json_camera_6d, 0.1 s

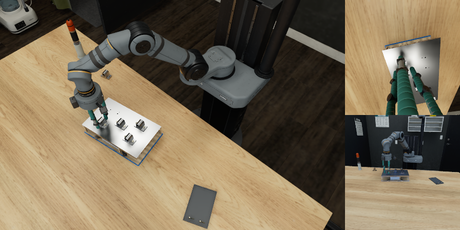R -319 21 1184, 0 57 82, 4 -82 56, 46. Base. Camera 1080, 0 -56 -83
{"arm": {"position": [-0.319, 0.021, 1.184], "rotation": [-0.999, -0.031, 0.021, 0.037, -0.824, 0.565], "gripper": 0.046}, "base": [0.000, 0.000, 0.000]}

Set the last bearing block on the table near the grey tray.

{"arm": {"position": [-0.319, 0.018, 1.180], "rotation": [-0.999, -0.031, 0.020, 0.037, -0.825, 0.564], "gripper": 0.046}, "base": [0.000, 0.000, 0.000]}
